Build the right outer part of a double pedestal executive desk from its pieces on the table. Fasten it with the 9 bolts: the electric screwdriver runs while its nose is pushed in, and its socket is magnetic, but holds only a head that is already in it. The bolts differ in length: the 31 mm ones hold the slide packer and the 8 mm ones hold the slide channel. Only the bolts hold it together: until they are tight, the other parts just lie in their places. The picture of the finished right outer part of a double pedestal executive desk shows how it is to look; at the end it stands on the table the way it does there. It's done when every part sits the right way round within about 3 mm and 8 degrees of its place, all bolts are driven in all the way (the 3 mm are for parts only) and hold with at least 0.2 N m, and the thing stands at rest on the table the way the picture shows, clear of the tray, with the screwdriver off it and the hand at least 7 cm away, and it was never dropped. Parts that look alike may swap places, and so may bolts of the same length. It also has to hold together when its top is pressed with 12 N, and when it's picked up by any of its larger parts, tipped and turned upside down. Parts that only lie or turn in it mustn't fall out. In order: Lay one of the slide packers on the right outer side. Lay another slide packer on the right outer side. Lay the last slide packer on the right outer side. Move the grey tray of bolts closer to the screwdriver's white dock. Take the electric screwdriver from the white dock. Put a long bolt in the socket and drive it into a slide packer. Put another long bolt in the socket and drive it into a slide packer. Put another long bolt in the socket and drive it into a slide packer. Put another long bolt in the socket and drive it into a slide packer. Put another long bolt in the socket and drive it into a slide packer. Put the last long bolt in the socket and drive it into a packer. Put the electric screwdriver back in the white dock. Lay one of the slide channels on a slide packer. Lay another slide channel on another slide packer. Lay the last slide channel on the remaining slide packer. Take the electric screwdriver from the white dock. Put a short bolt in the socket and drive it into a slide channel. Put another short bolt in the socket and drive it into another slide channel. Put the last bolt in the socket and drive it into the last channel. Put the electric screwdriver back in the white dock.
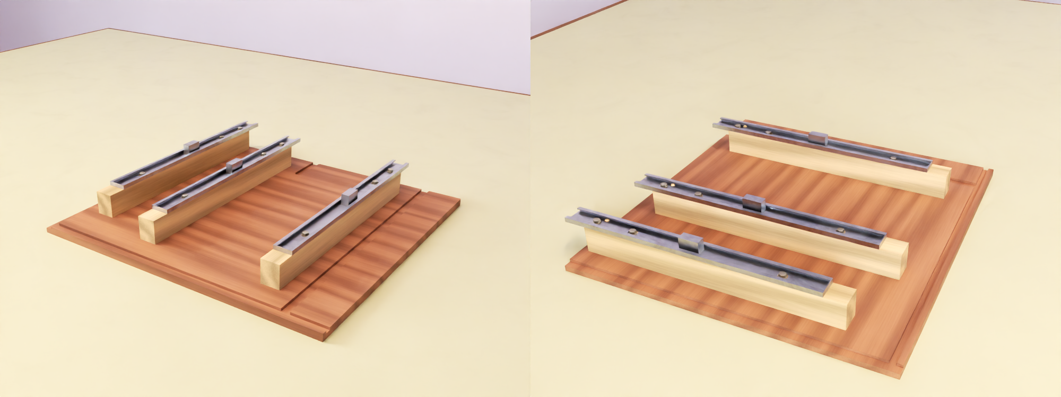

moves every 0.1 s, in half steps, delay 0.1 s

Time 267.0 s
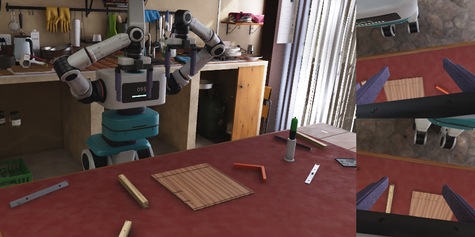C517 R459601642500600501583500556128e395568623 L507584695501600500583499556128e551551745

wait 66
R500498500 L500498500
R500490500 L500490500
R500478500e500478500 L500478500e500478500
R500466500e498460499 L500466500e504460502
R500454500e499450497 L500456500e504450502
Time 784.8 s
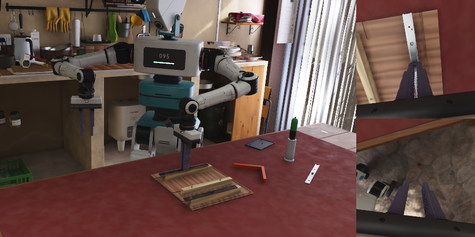C517 R406648656500600499402500481030e361583717 L516664614500600501447499585007e579579650

L500504500
hold
L500502500
L504502502
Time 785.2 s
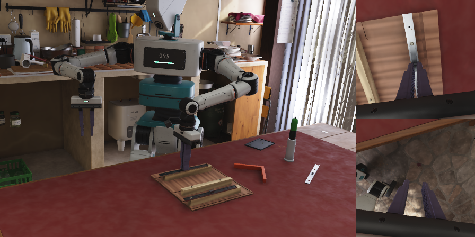C517 R406649656500600499402500481030e361583717 L516665614500600501447499585007e579579650

L502502501
L499500502498502499500
L500500500
L501500498500498500500
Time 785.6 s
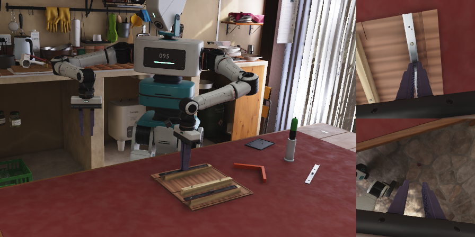C517 R406649656500600499402500481030e361583717 L516665614500600500448500585007e579579650

L503500499
L503500503500502500500
L503502503
L502504501
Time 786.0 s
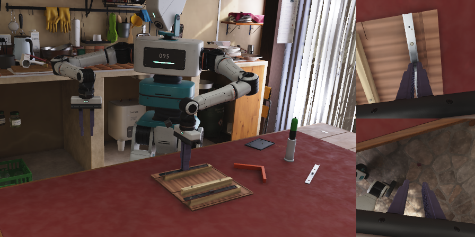C517 R406649656500600499402500481030e361583717 L516665614500600501448499585007e580579650

hold
hold
hold
hold
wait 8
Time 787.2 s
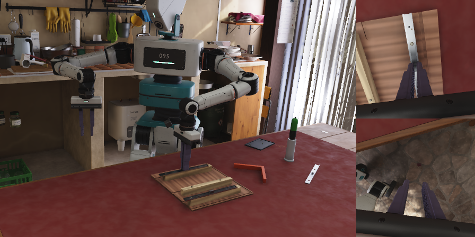C517 R406649656500600499402500481030e361583717 L516665614500600501448499585007e579579650

hold
hold
hold
hold
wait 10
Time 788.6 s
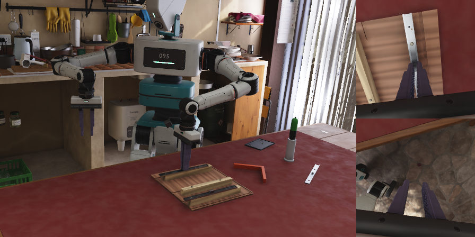C517 R406649656500600499402500481030e361583717 L516665614500600501448499585007e579579650

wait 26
L500502500500500500525
hold
hold
hold
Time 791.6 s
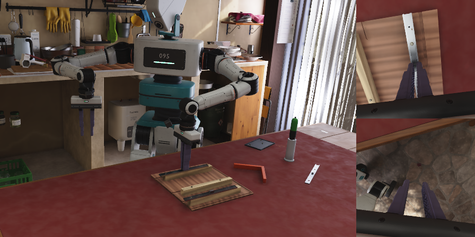C517 R406649656500600499402500481030e361583717 L516665615500600501448499585028e579579650

hold
L500500500
L501498498
L503490499
L506478501500498500500
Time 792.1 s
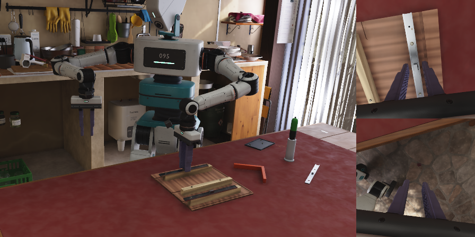C517 R406649656500600499402500481030e361583717 L516665614500600501448499585032e580579650

L521472503
L537472506500496500494
L559478509500494500500
L579486514500492500500
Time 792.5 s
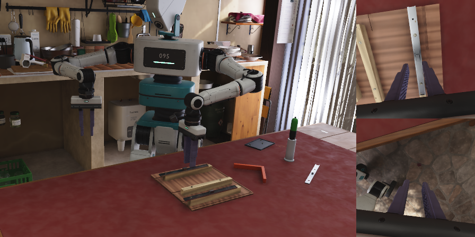C517 R406649656500600499402500481030e361583717 L524659616500600500445500584032e588576653

L595494519502490501504
L601500519503490499500
L604504518501490498500
L602506518500490500500
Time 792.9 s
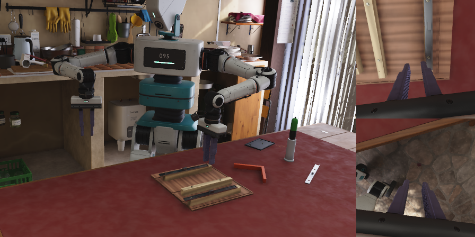C517 R406649656500600499402500481030e361583717 L546658620500600501439500579026e604574665

L602506518500490500500
L603504516501490498500
L603502516501488498500
L602502518500488500500
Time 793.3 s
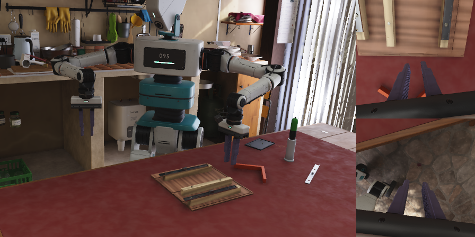C517 R406649656500600499402500481030e361583717 L569659623500600501433500574026e616573679

L602502518500490500500
L603502516500490500500
L604502518500490500500
L604500518501490498500
